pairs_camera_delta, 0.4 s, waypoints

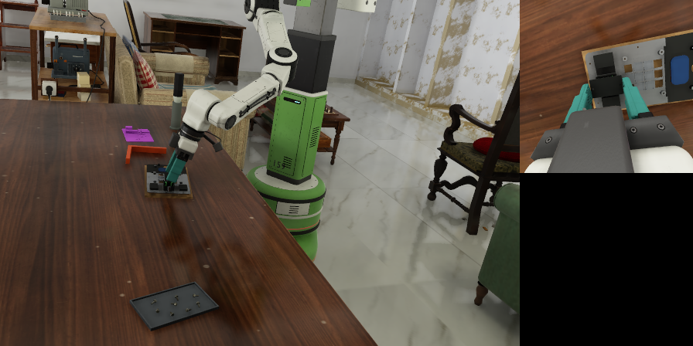R -256 1 1481, -45 85 26, -21 -38 90, 53. Base. Camera 629, 13 -92 -36

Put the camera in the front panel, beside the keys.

position x=-2 y=+13 z=+5 grip=-10 | base forward=+0 left=+0 turn_left=+0.0
